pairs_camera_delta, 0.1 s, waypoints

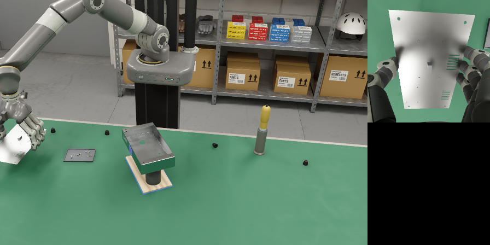R -619 59 1541, -5 83 56, 98 14 -12, 115, tips 0 -68 176, 30 70 178, 0 70 178, -30 70 178. Base. Camera 1031, 3 -83 -56

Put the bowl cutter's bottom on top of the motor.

position x=+2 y=-14 z=-9 rotation rx=+0.0 ry=+3.9 rz=+2.4 grip=-14 thumb thumb_x=+0 thumb_y=+29 thumb_z=+0 index index_x=+0 index_y=-16 index_z=+1 middle middle_x=+0 middle_y=-16 middle_z=+1 ring ring_x=+0 ring_y=-16 ring_z=+1
